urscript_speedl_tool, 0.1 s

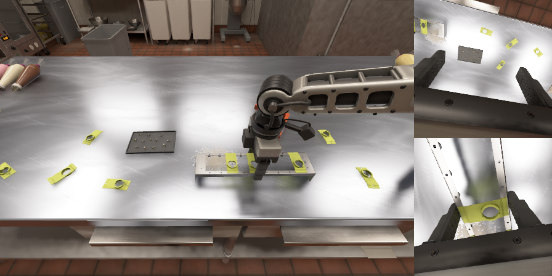R 129 395 301, 0 100 0, 0 0 -100, 71. L -216 -21 221, 0 100 1, -100 0 0, 110. Base. Head 0 45. Camera 435, 0 71 71, 100 0 0

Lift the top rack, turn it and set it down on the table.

speedl(in_tool([0.000, 0.000, 0.000, 0.00, 0.00, 0.00]), a=5) # right
rq_move(113) # right
speedl(in_tool([0.000, 0.000, 0.000, 0.00, 0.00, 0.00]), a=5) # left
rq_move(0) # left
set_base([0.000, 0.000, 0.00])
set_head([0.00, 0.00])
